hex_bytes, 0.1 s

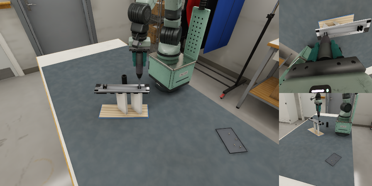R 1 372 670, 0 100 0, -100 0 -1, 37. Camera 1482, 0 65 76, 100 0 0

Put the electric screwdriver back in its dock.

7FD7FD760800800800FE3
